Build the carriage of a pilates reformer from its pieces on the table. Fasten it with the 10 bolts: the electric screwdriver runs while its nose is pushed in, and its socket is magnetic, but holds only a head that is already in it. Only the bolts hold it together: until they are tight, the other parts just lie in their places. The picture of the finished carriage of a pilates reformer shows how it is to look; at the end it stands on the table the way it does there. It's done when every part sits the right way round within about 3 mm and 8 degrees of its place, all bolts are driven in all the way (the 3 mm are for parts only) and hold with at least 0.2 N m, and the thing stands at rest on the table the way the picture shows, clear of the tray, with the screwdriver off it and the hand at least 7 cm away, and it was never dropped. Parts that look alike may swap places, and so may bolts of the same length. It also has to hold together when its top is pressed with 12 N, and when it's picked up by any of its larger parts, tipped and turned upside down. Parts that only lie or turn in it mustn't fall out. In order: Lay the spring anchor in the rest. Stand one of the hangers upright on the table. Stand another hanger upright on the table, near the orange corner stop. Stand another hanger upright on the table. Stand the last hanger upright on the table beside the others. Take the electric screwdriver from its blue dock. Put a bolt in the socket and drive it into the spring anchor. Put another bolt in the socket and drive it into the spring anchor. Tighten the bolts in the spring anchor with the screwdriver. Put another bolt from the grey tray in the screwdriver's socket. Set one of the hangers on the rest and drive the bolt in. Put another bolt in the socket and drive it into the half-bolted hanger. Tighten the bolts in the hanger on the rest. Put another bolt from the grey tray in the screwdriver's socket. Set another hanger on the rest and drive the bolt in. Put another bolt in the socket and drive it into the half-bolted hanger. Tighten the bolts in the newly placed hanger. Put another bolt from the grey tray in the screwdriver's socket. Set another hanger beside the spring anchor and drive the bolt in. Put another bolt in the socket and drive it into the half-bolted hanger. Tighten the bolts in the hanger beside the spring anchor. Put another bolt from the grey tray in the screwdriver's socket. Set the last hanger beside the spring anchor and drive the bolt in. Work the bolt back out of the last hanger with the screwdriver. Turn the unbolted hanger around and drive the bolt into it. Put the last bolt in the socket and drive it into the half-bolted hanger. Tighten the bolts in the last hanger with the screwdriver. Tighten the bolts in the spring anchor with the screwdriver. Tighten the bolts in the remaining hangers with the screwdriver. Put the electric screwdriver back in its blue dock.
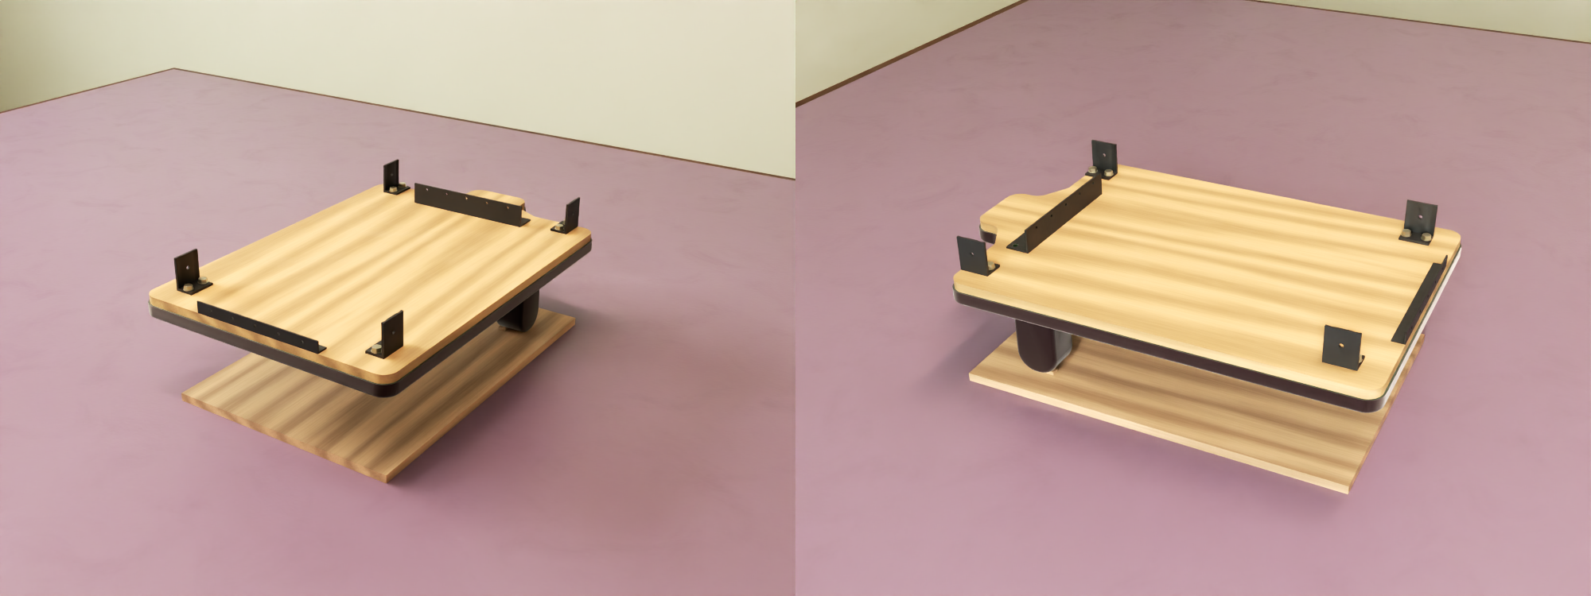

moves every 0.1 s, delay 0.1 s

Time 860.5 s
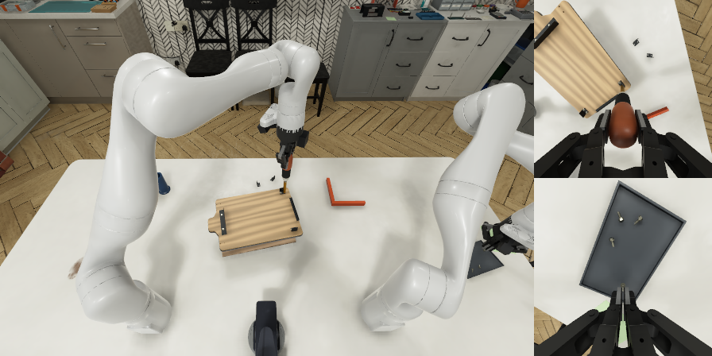C550 R690696335501600500432501573002e627582367 L517642383500600500543500590034e464548327

hold
hold
hold
hold
hold
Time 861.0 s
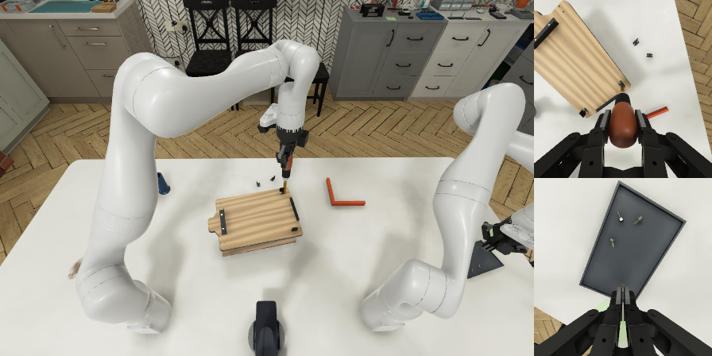C550 R690696335501600500432501573002e627582367 L517642383500600500543500590034e464548327

hold
hold
hold
hold
hold
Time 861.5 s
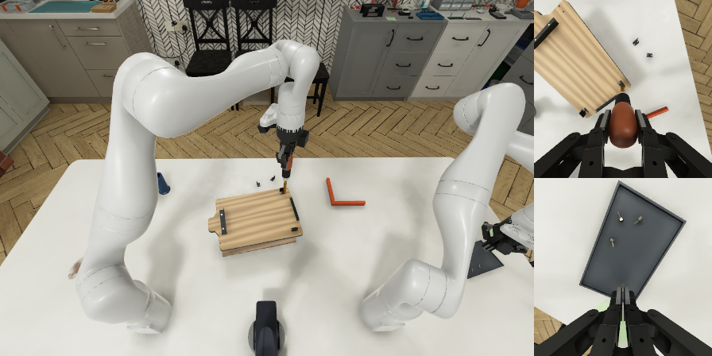C550 R690696335501600500432501573002e627582367 L517642383500600500543500590034e464548327

hold
hold
hold
hold
hold
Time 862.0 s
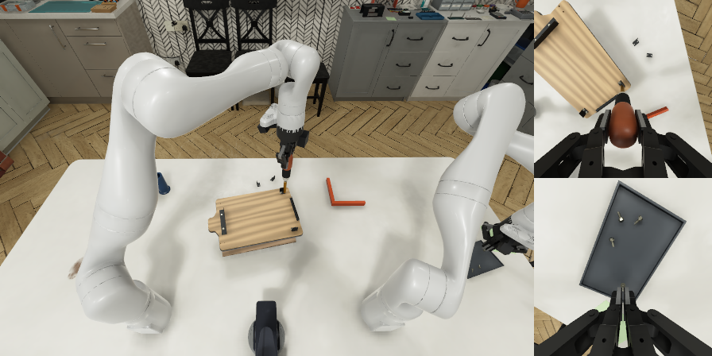C550 R690696335501600500432501573002e627582367 L517642383500600501543499590034e464548327

hold
hold
hold
hold
hold
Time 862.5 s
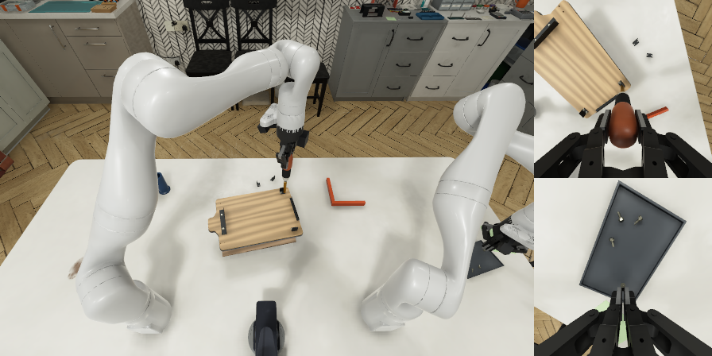C550 R690696335501600500432501573002e627582367 L517642383500600501543499590034e464548327

hold
hold
hold
hold
hold
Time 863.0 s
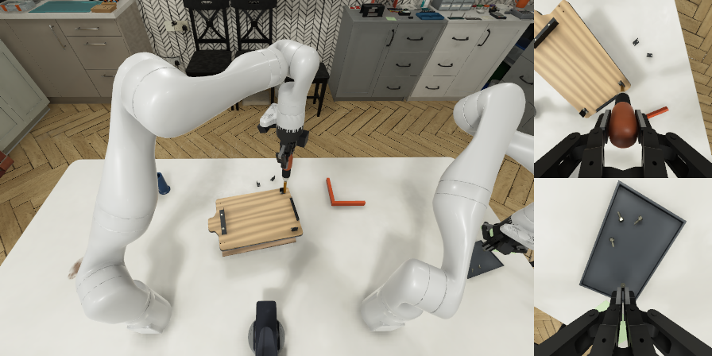C550 R690696335501600500432501573002e627582367 L517642383500600500543499590034e464548327

hold
hold
hold
hold
hold
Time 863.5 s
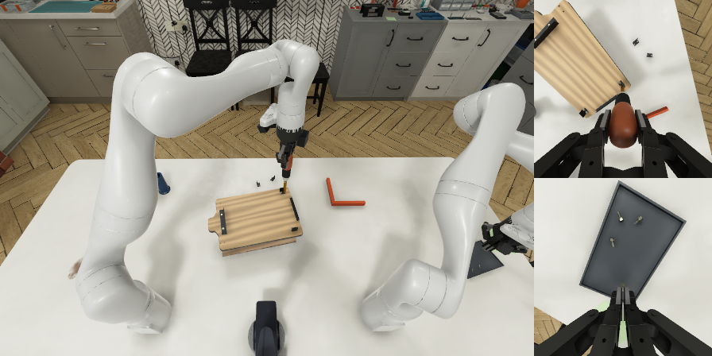C550 R690696335501600500432501573002e627582367 L517642383500600500543500590034e464548327

hold
hold
hold
hold
hold
